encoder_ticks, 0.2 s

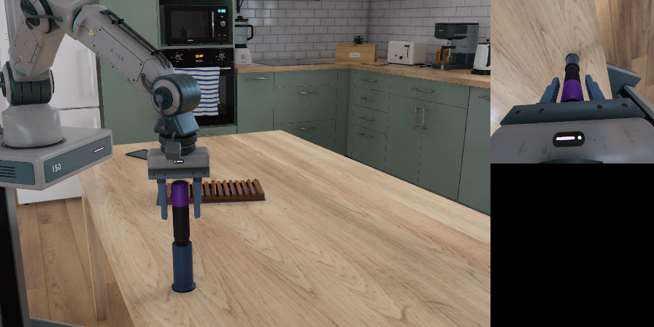R joints 44 55 27 74 -25 58 -126, 611 -296 160, -1 2 -100, -92 -39 0, 50. Torso joints 565. Base. Camera 990 -1156 513, -27 93 -27, 96 28 0
2545,2674,2353,2889,1767,2707,610,50,565,0,0,2048

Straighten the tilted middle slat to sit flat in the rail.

2546,2659,2358,2885,1773,2725,608,50,565,0,0,2048
